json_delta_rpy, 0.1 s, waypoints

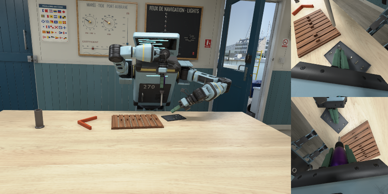R 409 -1 984, 0 0 -100, 96 -29 0, 34. L 435 79 814, -25 -74 -62, -78 54 -33, 2. Base. Camera 1620 -242 1194, -97 11 -23, 10 99 4

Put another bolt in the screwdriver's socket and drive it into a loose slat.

{"right": {"position": {"x": -0.8, "y": 25.2, "z": 2.0}, "rotation": {"roll": -0.1, "pitch": 0.1, "yaw": -1.5}, "grip": 0.00}, "left": {"position": {"x": -2.8, "y": 2.1, "z": -2.6}, "rotation": {"roll": 2.5, "pitch": 15.2, "yaw": 13.4}, "grip": 0.00}, "base": {"forward": 0.2, "left": -0.1, "turn_left": 0.0}}
